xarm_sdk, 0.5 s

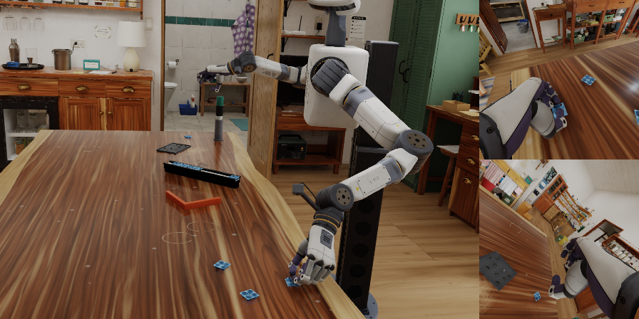R 561 -380 270, 46 -14 -88, 89 3 46, 26, tips 16 19 106, 17 76 107, 6 44 74, -10 40 66, -21 39 60. L 170 779 8, 53 12 -84, 22 -98 0, 4, tips 17 -33 107, 18 -61 108, 7 -43 74, -10 -40 66, -21 -39 59. Base. Camera 229 1787 574, 7 -96 -28, -99 -9 5
right.set_servo_cartesian([560.6, -380.4, 269.8, 152.4, 8.2, 88.0])
right.set_gripper_position(232)
right.move_thumb(16.3, 18.5, 106.4)
right.move_index(16.7, 75.8, 107.4)
right.move_middle(6.4, 43.7, 73.8)
right.move_ring(-9.9, 40.1, 65.8)
right.move_little(-21.2, 39.0, 59.8)
left.set_servo_cartesian([169.7, 778.9, 8.4, -179.9, -32.7, 12.5])
left.set_gripper_position(36)
left.move_thumb(17.1, -33.2, 106.6)
left.move_index(18.0, -61.1, 107.8)
left.move_middle(6.6, -43.5, 74.5)
left.move_ring(-9.8, -40.1, 65.7)
left.move_little(-21.4, -39.1, 59.4)
base.move(0.0, 0.0, 0.0)

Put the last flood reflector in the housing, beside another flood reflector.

right.set_servo_cartesian([560.5, -380.4, 269.6, 152.4, 8.2, 88.0])
right.set_gripper_position(234)
right.move_thumb(16.4, 19.1, 106.4)
right.move_middle(6.4, 43.9, 73.2)
right.move_ring(-9.9, 41.0, 65.8)
right.move_little(-21.0, 39.0, 59.8)
left.set_servo_cartesian([169.7, 778.8, 1.0, -180.0, -32.7, 12.6])
left.move_thumb(17.2, -33.3, 106.7)
left.move_index(18.0, -60.7, 108.3)
left.move_middle(6.6, -43.1, 74.2)
left.move_ring(-9.8, -40.6, 65.0)
left.move_little(-21.5, -39.1, 59.6)
base.move(-0.1, 0.2, 0.0)
